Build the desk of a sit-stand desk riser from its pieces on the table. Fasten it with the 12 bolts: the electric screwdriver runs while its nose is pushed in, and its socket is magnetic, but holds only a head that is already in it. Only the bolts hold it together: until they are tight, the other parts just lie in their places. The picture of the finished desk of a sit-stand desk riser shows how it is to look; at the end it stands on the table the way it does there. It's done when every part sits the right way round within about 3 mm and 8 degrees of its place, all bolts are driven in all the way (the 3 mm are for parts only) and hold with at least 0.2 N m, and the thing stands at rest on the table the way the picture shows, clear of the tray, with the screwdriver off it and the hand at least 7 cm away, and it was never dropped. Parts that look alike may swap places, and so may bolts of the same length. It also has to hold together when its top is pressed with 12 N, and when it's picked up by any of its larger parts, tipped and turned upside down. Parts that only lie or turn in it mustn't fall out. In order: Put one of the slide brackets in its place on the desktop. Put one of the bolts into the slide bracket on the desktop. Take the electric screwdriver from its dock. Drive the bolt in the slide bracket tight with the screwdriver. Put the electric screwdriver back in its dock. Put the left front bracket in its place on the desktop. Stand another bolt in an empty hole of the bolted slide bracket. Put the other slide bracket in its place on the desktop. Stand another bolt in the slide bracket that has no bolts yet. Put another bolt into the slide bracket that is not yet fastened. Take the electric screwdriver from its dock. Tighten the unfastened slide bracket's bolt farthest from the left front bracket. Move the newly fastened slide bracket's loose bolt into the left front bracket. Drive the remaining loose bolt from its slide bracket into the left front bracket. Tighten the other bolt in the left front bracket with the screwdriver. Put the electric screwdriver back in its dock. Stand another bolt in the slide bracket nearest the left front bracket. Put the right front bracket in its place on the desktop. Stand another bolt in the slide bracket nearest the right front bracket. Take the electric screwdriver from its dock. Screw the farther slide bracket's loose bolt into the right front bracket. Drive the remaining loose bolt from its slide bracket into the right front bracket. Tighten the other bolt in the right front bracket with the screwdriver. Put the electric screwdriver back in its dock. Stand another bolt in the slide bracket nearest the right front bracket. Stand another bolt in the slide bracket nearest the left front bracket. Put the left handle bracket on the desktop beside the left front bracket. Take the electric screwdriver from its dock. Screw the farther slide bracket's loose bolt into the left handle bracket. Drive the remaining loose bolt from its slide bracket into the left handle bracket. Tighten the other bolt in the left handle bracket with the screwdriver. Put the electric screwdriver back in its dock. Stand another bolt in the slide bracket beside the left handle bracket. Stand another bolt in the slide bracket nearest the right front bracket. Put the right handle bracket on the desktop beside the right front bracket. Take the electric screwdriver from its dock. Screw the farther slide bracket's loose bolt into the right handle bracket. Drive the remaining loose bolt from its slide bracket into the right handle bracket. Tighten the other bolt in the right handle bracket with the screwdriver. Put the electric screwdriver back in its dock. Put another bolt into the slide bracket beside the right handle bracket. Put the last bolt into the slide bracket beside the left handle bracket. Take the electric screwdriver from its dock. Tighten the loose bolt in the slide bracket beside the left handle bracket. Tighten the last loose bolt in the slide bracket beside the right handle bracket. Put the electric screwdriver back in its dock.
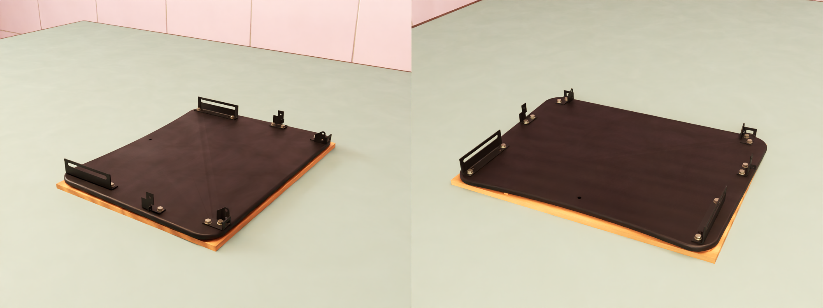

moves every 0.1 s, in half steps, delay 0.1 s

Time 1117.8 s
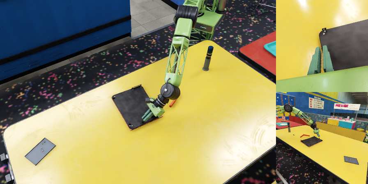C548 R497795456435569469454496589008e566688568

R497450499
R498448501
R500454500
R500466500
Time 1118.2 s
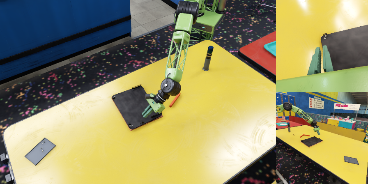C548 R496785456435569469454496589008e566682570

R500478500
hold
hold
hold
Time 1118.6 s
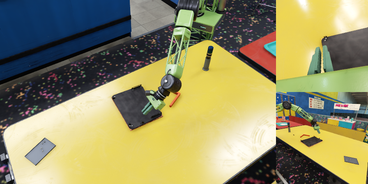C548 R496780456435569469454496589008e566679571

hold
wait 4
B495503508
B485508525
B474513542
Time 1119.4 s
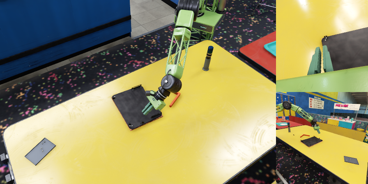C548 R498781455435570469454496588008e568679571

B468517553
R501498502 B468519555
B473517548
B482512532
